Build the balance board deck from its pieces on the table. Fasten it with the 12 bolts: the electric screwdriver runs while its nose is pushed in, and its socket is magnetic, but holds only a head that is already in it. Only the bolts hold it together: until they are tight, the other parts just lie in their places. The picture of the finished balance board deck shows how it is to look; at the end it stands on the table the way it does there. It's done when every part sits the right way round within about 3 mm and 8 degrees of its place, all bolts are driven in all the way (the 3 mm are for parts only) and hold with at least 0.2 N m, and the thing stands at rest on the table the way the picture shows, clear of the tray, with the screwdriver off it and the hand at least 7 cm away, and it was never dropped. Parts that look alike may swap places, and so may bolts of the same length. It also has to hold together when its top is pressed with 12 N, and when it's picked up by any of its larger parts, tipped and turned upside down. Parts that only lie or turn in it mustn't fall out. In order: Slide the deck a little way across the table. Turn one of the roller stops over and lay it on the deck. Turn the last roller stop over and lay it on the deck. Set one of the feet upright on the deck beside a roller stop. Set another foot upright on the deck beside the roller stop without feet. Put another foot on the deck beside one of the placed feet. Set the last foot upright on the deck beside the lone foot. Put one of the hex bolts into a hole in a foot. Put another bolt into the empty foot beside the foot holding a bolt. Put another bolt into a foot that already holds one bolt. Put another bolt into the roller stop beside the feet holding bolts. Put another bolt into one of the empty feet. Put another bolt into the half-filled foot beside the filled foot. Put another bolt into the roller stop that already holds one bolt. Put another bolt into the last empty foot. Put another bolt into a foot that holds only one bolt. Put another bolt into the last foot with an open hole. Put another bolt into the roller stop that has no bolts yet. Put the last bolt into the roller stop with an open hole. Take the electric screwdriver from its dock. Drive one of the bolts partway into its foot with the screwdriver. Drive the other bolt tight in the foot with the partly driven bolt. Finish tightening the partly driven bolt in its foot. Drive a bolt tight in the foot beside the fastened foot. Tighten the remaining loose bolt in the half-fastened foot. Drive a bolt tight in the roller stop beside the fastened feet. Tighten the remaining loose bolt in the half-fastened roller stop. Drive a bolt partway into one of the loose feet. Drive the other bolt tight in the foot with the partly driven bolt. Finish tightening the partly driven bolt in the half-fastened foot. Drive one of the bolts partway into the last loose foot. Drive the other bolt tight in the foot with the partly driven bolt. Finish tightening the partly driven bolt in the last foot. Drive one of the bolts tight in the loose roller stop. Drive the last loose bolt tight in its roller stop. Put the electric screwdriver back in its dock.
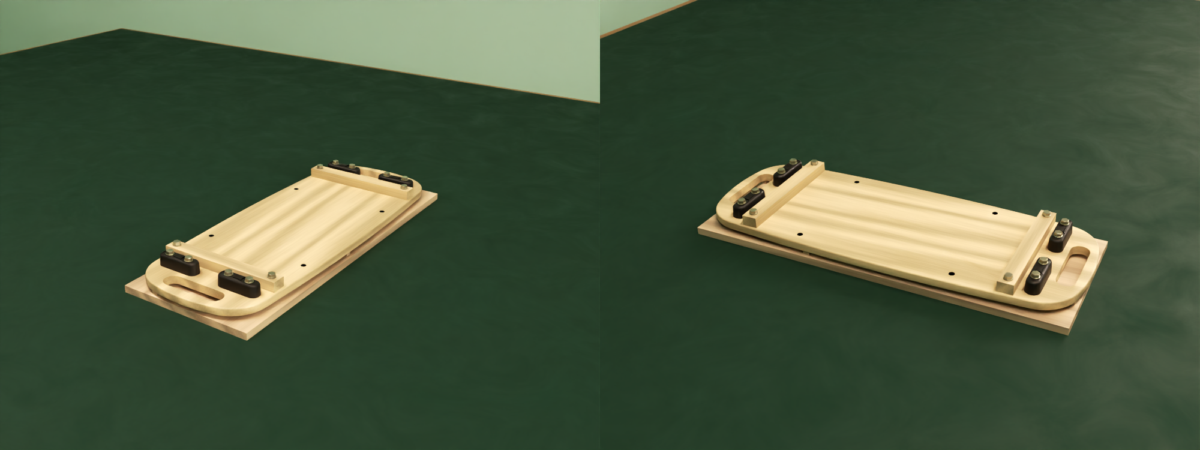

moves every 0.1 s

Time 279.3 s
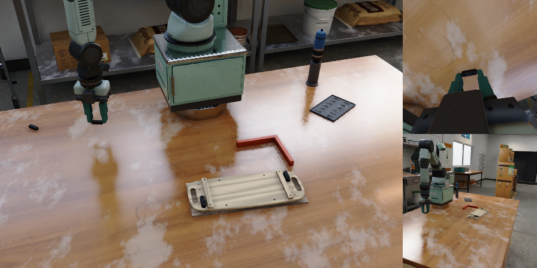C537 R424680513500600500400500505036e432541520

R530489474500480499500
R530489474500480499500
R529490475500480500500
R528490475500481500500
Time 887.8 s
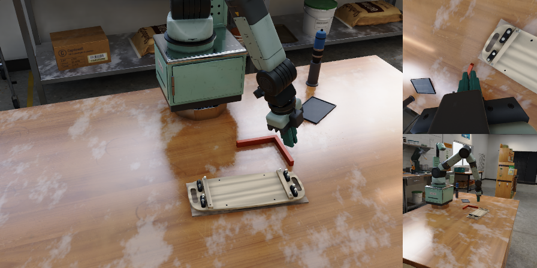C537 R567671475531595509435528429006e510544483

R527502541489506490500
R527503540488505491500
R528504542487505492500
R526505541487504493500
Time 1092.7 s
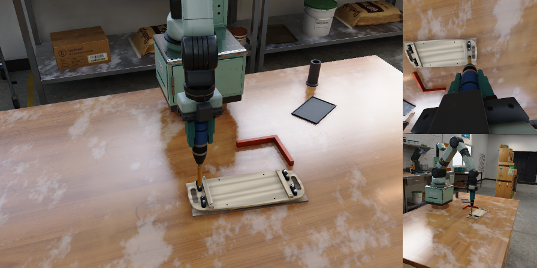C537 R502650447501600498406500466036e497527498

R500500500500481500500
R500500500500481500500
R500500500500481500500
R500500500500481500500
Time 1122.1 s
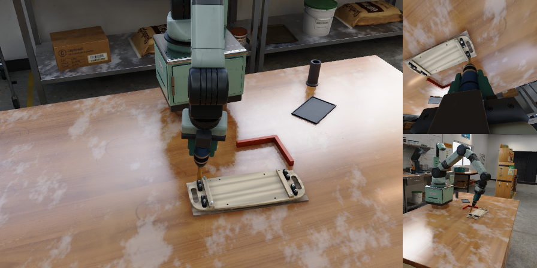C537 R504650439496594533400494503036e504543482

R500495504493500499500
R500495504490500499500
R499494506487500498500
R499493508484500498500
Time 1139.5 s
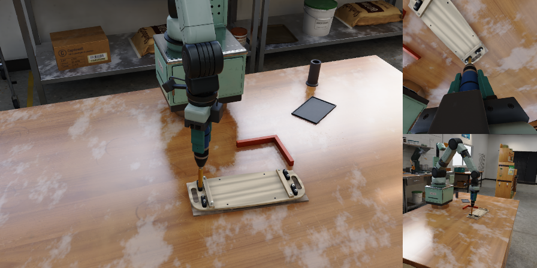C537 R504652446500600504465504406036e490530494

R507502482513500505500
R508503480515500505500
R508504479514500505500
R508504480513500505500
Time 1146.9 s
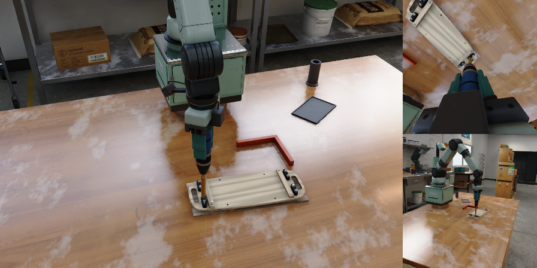C537 R505649437502600500465500406036e489532492

R500500500
R500500500
hold
R500501500
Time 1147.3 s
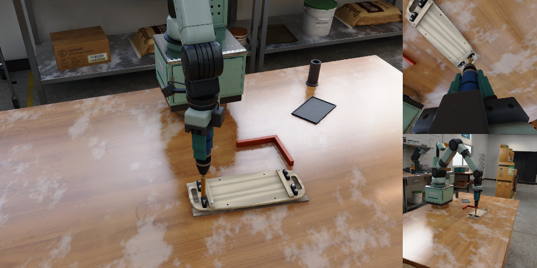C537 R505649437502600500465500406036e489532492

hold
R500500500
hold
hold
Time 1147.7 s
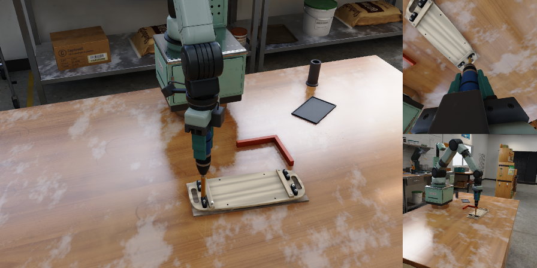C537 R505649436502600500465500406036e489532492

hold
hold
hold
hold
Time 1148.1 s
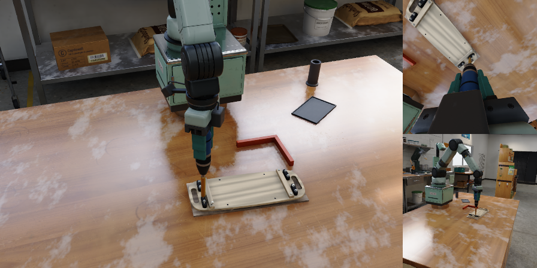C537 R505649436502600500465500406036e489532492

hold
R500500501500506500500
R500500501500514500500
R500500501500519500500
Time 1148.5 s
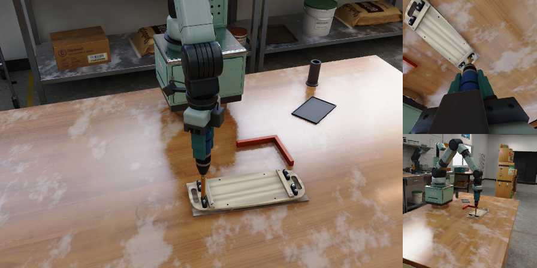C537 R505649437502600499457500410036e490532492

R500500501500520500500
R500500502500519500500
R500500502500519500500
R500500501500519500500
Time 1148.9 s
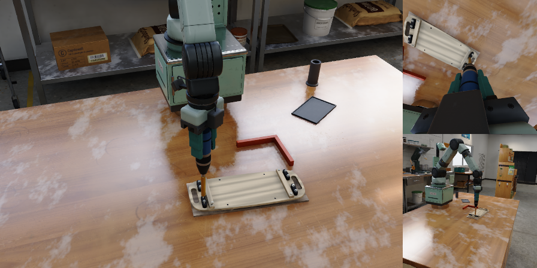C537 R505650437502600498434500425036e493531493

R500498499500519500500
R500499499500520500500
R501500500500520500500
R500500500500520500500
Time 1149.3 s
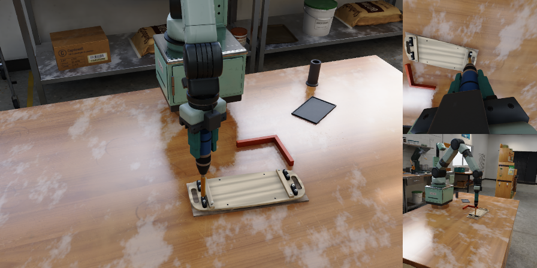C537 R505650437501600498415500447036e496531493

R500500500500519500500
R500501500500519500500
R500500500500519500500
R500500500500520500500
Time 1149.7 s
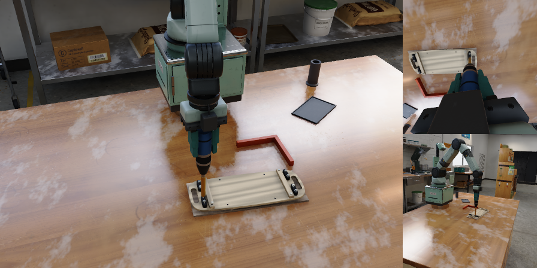C537 R505650437500600498404500472036e499531493

R500500500500519500500
R501500500500519500500
R500500500500519500500
R500500500500513500500
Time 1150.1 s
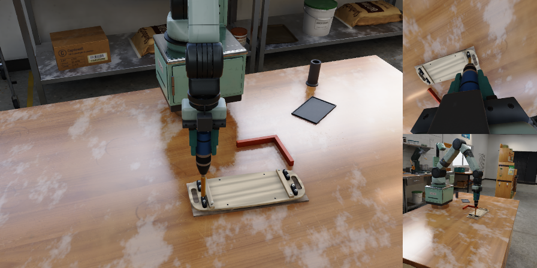C537 R505650437500600498400500496036e502531494

hold
hold
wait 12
R500501500
R500502500
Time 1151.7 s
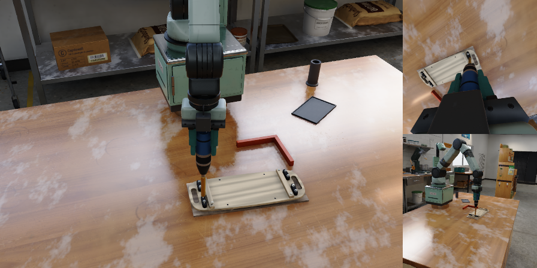C537 R505650437500600498400500504036e503531494

R500503500
hold
hold
R500502500
R500503500
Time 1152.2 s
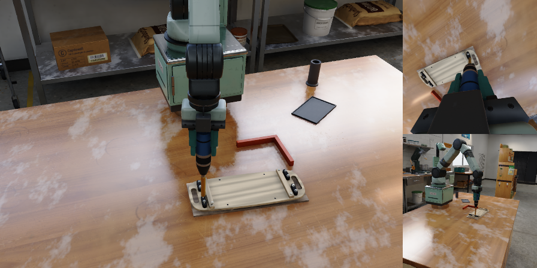C537 R505650437500600498400500504036e503531493

hold
hold
hold
R500503500
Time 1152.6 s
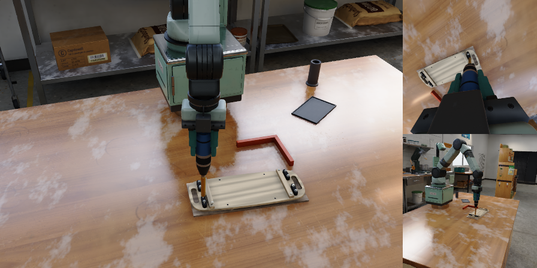C537 R505650437500600498400500504036e503531493

hold
hold
hold
hold
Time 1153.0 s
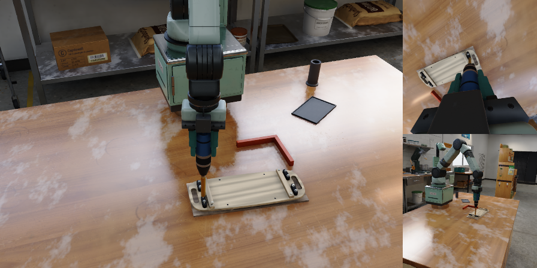C537 R505651437500600498400500504036e503531493

hold
hold
R500503500
hold
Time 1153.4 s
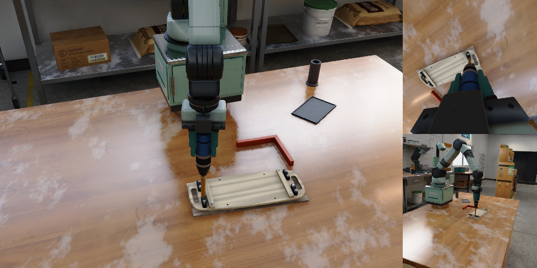C537 R505651437500600498400500504036e503531493

hold
hold
hold
hold
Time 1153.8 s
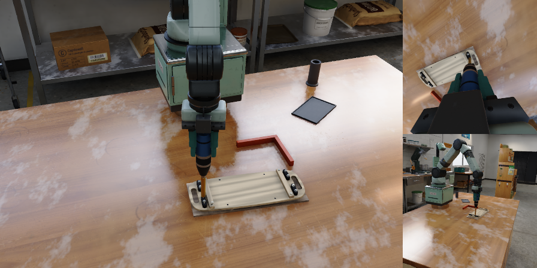C537 R505651437500600498400500504036e503531493

hold
hold
R500501500
R500500499501500500500
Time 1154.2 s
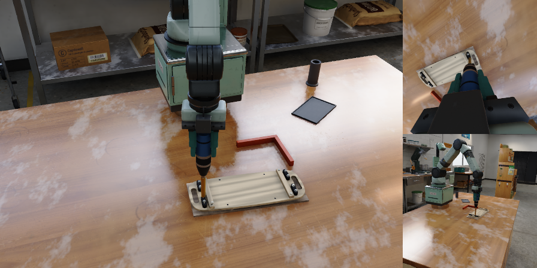C537 R505651437500600498400500504036e503531493

R500499494505500501500
R501500488510500501500
R501501482514500502500
R502502479516500502500
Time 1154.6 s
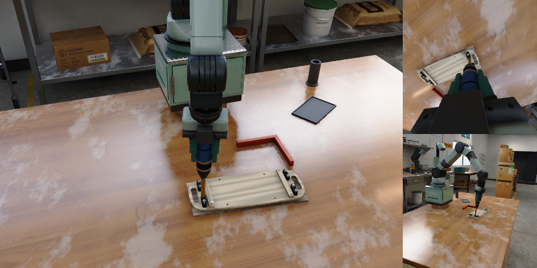C537 R505651431498599514400498504036e504538487

R502503479517500502500
R501504479515500502500
R502504481514500502500
R502502484512500502500
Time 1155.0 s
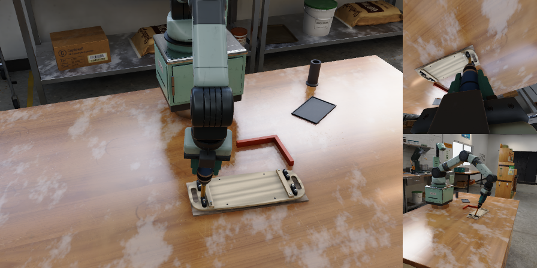C537 R506653423496593537400495503036e504555475

R502499490507500501500
R501495497502500500500
R500490504496500499500
R500487507492500499500
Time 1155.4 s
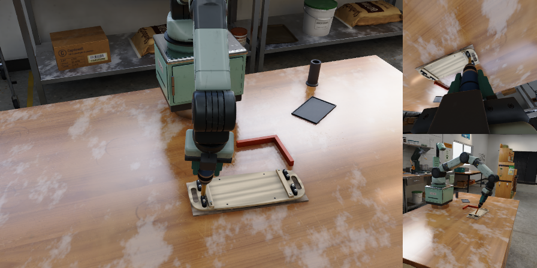C537 R506651423496593537400495503036e505559473

R499489506492500499500
R499494504493500500500
R499496504492500499500
R500495505489500499500
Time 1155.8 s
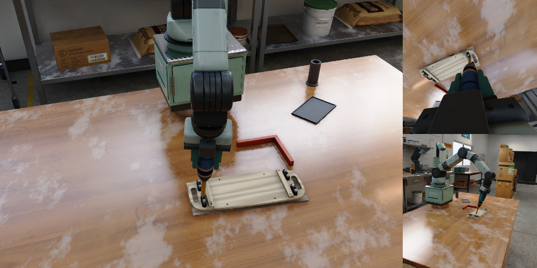C537 R506648425497597525400496503036e504549479

R500495507485500498500
R500496508484500498500
R499496508485500498500
R499497507488500499500
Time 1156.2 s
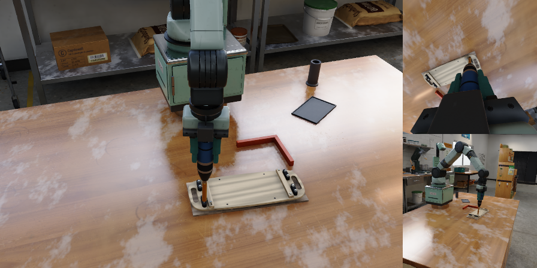C537 R505647428499600504400499504036e503537488

R499498504492500500500
R499499502496500500500
hold
hold
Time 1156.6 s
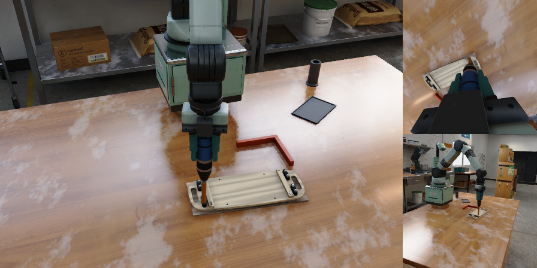C537 R505647429500600498400500504036e503534491

hold
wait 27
R500499502
R500501505
R500502507
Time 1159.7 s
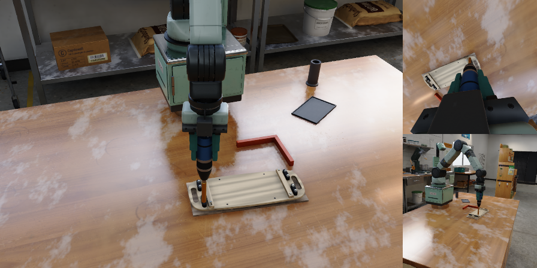C537 R505648430500600498400500504036e503533491

R501502508
R501501506
hold
hold
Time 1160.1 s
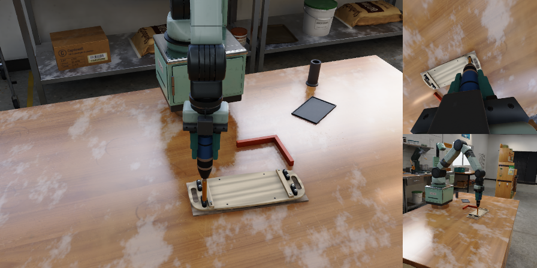C537 R505649432500600498400500504036e503533492

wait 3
R500500500
hold
R500501500
hold
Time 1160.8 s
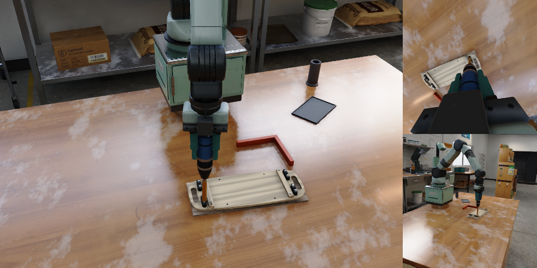C537 R505649432500600498400500504036e503533492

hold
R500500500
R500501500
hold
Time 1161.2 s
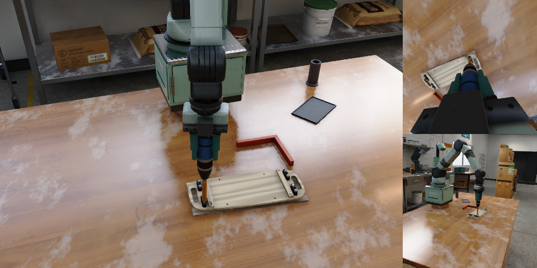C537 R505649432500600498400500504036e503533491

hold
R500501500499500500500
R500500500
hold
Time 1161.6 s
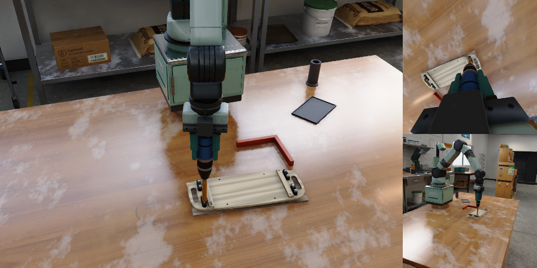C537 R505649432500600498400500504036e503533491

hold
hold
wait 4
R500500500500497500500
R500500500500490500500
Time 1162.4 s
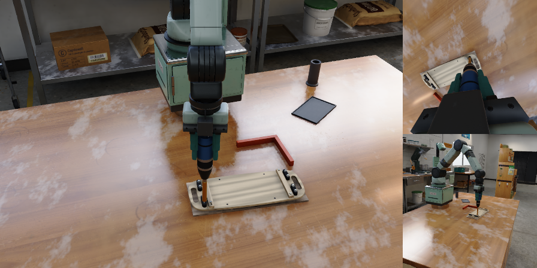C537 R505649432500600498400500504036e503533491

R499500500500484500500
R499500501500481500500
R500500501500480500500
R500500501500480500500
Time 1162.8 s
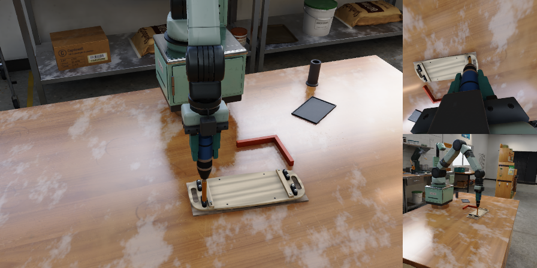C537 R505649432500600498403500477036e500533491

R500500500500481500500
R500500500500481500500
R500500500500481500500
R500500500500481500500
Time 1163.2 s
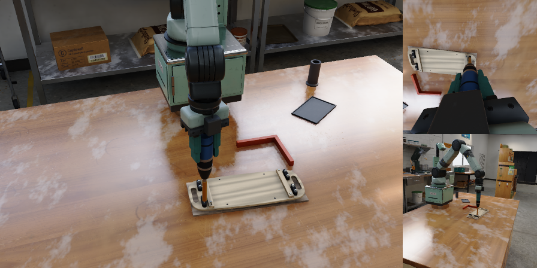C537 R505649432501600498411500455036e497533491

R500500500500480500500
R500500500500480500500
R500500500500481500500
R500500500500481500500
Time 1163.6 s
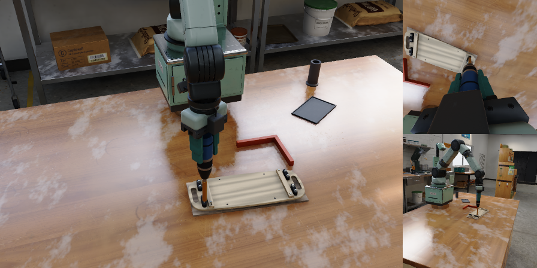C537 R506649432502600499429500430036e494533491

R500500501500480500500
R500500500500480500500
R500500500500481500500
R500500500500481500500
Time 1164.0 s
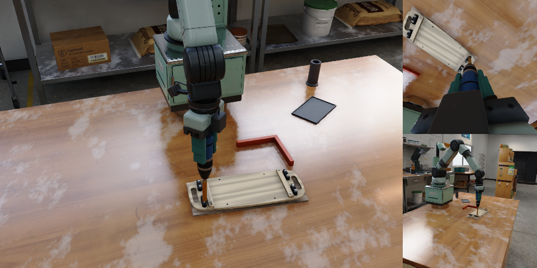C537 R506649433502600499451500413036e491534490

R500500500500483500500
hold
R500500500500497500500
hold
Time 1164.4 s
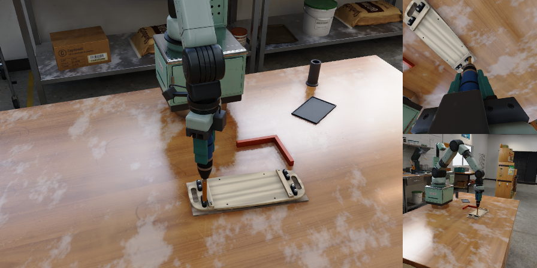C537 R506649433502600499465500406036e489534490

hold
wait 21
R500499500
R500497500
R500495500
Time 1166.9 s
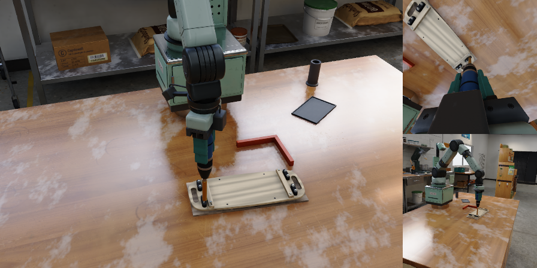C537 R506649433502600499465500406036e489534490

R500492500500502500500
R501490499500504500500
R502492498500509500500
R502496497500515500500
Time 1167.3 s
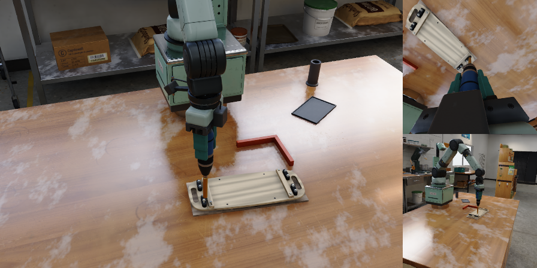C537 R506646432502600499457500410036e490532492

R502498496500518500500
R502499496500519500500
R503499497500520499500
R502499497499520500500
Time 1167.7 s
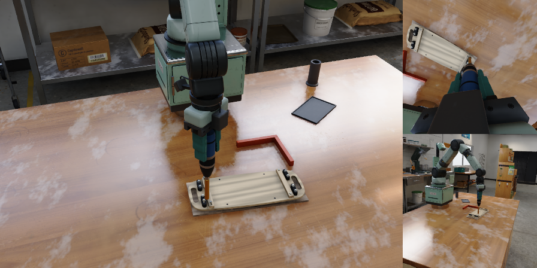C537 R507646431502600499434501425036e493533491

R502499497499517500500
R502499498500512500500
R500500499500507500500
R500499500
